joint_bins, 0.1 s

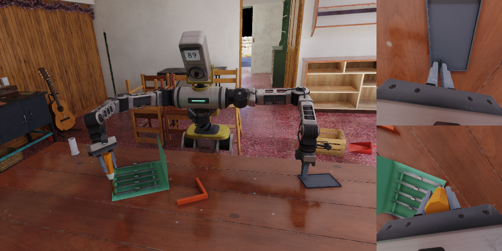R joints 99 34 -97 48 -71 83 130, 615 -269 909, 12 23 -96, 90 -44 1, 33. L joints 41 95 -56 96 -88 75 94, 332 527 786, 0 0 -100, 100 3 0, 8. Torso joints 302. Base. Camera 1347 304 1417, -89 -27 -37, -26 96 -6

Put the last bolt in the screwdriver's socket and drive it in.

128 128 128 128 128 128 128 52 128 128 128 128 128 128 123 21 128 128 128 128
